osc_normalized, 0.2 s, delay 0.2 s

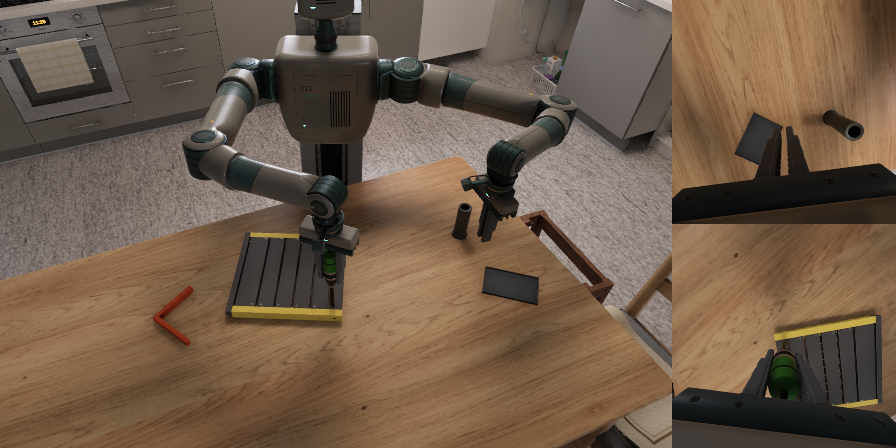R 667 36 168, -1 0 -100, -34 -94 0, 37. L 500 442 142, 0 0 -100, -94 -35 0, 10. Base. Camera 1431 92 1114, -70 -4 -71, -4 100 -2

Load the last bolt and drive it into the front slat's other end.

[0.000, 0.000, -0.006, 0.000, 0.000, 0.000, 0.58, 0.000, 0.000, 0.000, 0.000, 0.000, 0.000, 0.84, 0.000, 0.000, 0.000]
